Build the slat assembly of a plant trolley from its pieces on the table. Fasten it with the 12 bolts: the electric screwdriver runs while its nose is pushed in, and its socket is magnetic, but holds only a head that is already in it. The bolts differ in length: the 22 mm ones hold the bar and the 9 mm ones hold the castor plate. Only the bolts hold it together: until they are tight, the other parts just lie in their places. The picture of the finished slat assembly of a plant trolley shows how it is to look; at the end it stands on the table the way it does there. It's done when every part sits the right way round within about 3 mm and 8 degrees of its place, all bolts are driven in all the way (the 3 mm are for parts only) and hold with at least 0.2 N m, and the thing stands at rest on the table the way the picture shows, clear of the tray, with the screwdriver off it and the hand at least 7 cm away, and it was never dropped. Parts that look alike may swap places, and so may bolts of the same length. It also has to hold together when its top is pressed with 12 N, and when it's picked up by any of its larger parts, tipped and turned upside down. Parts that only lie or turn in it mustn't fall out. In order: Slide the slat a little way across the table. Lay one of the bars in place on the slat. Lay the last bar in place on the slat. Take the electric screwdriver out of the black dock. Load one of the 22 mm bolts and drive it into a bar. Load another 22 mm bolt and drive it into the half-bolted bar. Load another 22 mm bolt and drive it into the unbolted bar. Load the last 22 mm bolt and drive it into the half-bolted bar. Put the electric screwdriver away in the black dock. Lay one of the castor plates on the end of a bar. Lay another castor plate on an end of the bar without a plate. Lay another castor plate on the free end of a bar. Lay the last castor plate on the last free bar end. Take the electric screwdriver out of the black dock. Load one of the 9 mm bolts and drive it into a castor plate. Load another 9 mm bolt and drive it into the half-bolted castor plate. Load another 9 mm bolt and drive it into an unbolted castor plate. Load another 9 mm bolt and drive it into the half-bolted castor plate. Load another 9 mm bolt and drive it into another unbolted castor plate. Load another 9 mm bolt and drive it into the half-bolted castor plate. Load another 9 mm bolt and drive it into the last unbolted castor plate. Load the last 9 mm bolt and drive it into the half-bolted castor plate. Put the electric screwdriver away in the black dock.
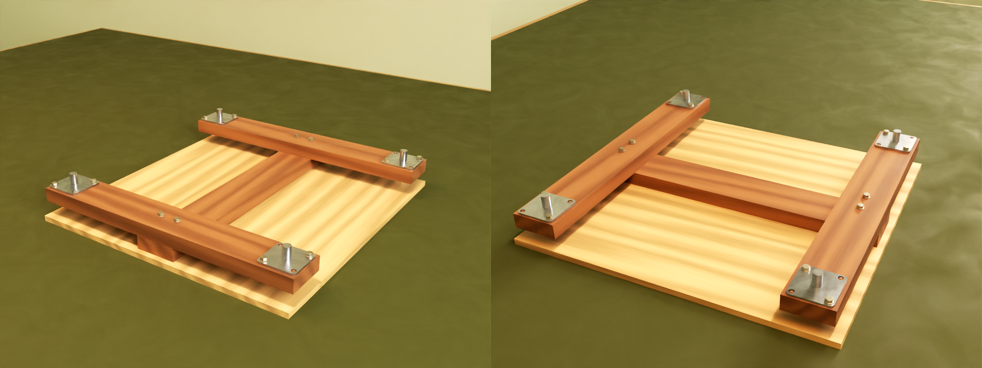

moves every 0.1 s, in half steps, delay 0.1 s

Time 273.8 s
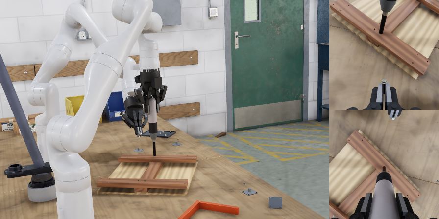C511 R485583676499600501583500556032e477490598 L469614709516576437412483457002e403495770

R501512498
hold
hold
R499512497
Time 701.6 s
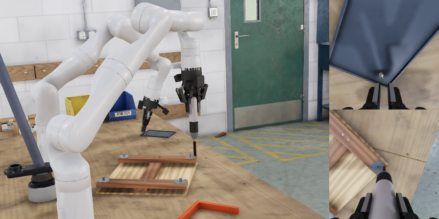C511 R523584671500600501583500556032e490500598 L470631789469595498508500400010e455508741

hold
hold
hold
hold
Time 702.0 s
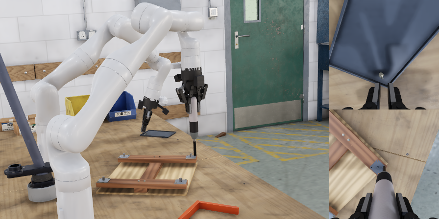C511 R523584671500600501583500556032e490500598 L470631789469595498508500400010e455508741

hold
hold
hold
hold
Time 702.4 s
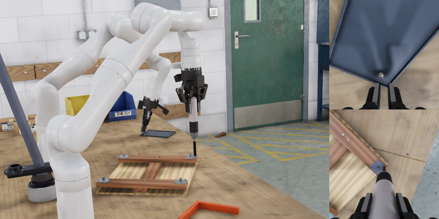C511 R523584671500600501583500556032e490500598 L470631789469595498508500400010e455508741

hold
hold
hold
hold
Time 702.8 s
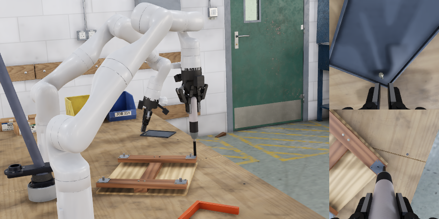C511 R523584671500600501583500556032e490500598 L470631789469595498508500400010e455508741

hold
hold
hold
hold
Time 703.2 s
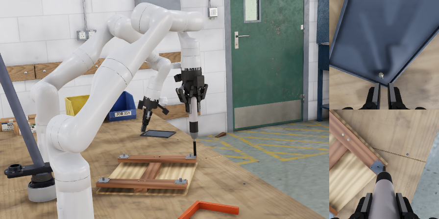C511 R523584671500600501583500556032e490500598 L470631789469595498508500400010e455508741

hold
hold
hold
hold
